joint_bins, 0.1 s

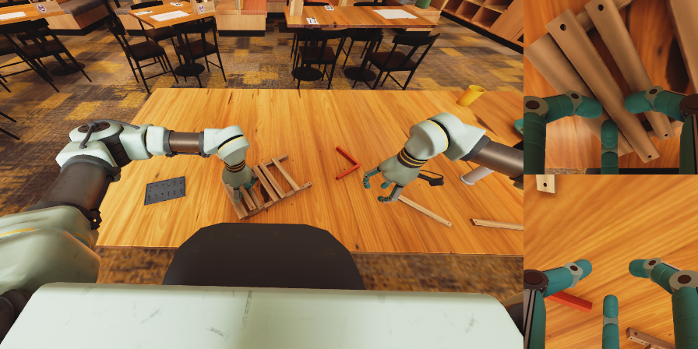R joints 76 71 -84 115 -129 102 73, 408 -381 90, 0 0 -100, -50 87 0, 45, tips 0 -31 147, 26 15 147, -26 15 147. L joints 77 28 -94 113 -137 103 -6, 418 84 46, 0 0 -100, 49 -87 0, 23, tips 0 24 133, 14 -10 131, -14 -10 131. Torso joints 327. Base. Camera 99 0 592, 59 1 -81, 2 -100 0

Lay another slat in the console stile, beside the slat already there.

128 128 128 128 128 128 128 82 128 128 128 128 128 128 128 128 128 128 128 128 128 128 128 128 15 128 128 128 128 128 128 128 128 128 128 128 128 128
